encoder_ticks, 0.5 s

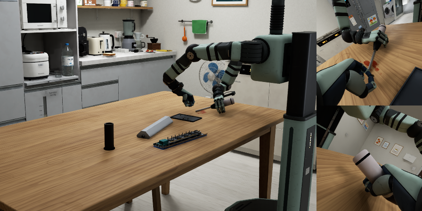R joints 86 2 6 70 -69 -43 -67, 337 -4 783, -51 30 -80, -26 84 48, 0, tips 12 41 100, 18 42 103, 4 30 97, -10 37 99. L joints 91 8 14 49 -41 -65 -60, 494 100 798, -38 7 -92, 14 99 2, 0, tips 15 -34 90, 16 -45 91, 5 -38 54, -9 -36 47. Torso joints 717. Base. Camera -847 1905 1326, 64 -73 -23, -75 -66 1
3021,2070,2119,2850,1264,1559,1290,0,12,41,100,18,42,103,4,30,97,-10,37,99,3085,2136,2210,2604,1579,1314,1371,0,15,-34,90,16,-45,91,5,-38,54,-9,-36,47,717,0,0,2048

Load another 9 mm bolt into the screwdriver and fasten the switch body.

3024,2069,2118,2852,1265,1560,1290,0,22,64,86,16,20,87,4,29,97,-9,35,98,3096,2165,2227,2690,1640,1492,1474,0,15,-36,88,16,-42,89,5,-37,54,-9,-36,48,718,0,0,2048
